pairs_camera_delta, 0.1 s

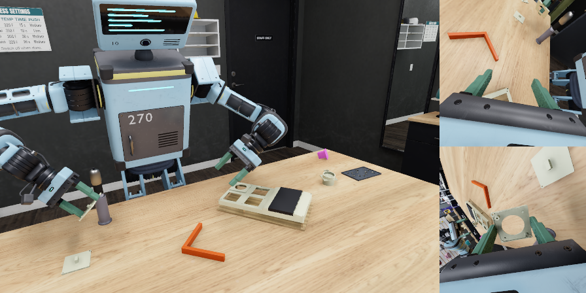R -406 180 797, 72 62 30, -68 70 21, 70. L 20 96 906, -71 71 1, -52 -53 68, 84. Base. Camera 1294, -5 -95 -31

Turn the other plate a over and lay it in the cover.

R: position x=+48 y=-18 z=-3 rotation rx=+1.6 ry=+3.7 rz=-6.7 grip=-14 | L: position x=-10 y=-5 z=-23 rotation rx=-3.8 ry=+1.3 rz=+8.0 | base forward=+0 left=+0 turn_left=+0.0
